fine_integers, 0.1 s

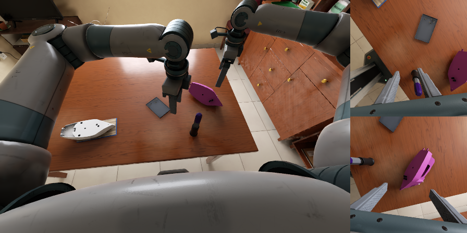R 604 -285 248, 0 0 -100, 92 -39 0, 123. L 424 -39 272, -1 0 -100, 91 -41 -1, 52. Base. Camera 123 -8 698, 50 -5 -86, -9 -100 0
60402,-28546,24808,-26168,-17381,-26,12278,42381,-3943,27172,-26301,-17039,46,5225,0,0,0

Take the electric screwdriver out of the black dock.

60400,-28548,24803,-26173,-17384,-22,12278,40952,-10802,27179,-26303,-17193,74,5225,7,12,0
